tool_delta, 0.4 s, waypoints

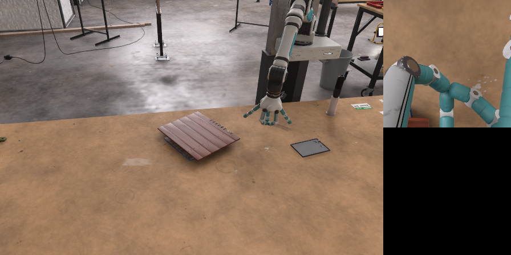R 357 791 1200, -5 100 -3, -20 -4 -98, 3, tips 0 -9 131, 106 -34 136, 7 7 132, -7 8 132, -105 -35 136. Base. Camera 864, 0 56 83, 100 0 0

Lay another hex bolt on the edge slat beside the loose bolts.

R342471505496499546497t500501500i499500501m497499498r503498498l500500500 B500500500
